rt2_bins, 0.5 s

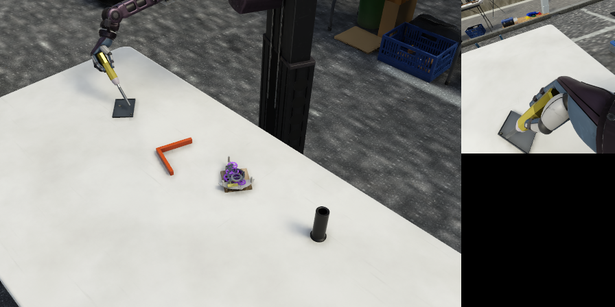R 582 -127 140, -14 73 -67, 92 -15 -37, 21, tips 12 13 104, 20 44 105, 4 47 105, -8 36 47, -18 35 42. Base. Camera 694 1565 1164, -25 -70 -66, -94 34 1

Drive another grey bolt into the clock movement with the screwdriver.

0 137 141 139 115 108 162 237 129 128 128 128 128 128 128 128 128 128 128 128 128 128 128 128 128 128
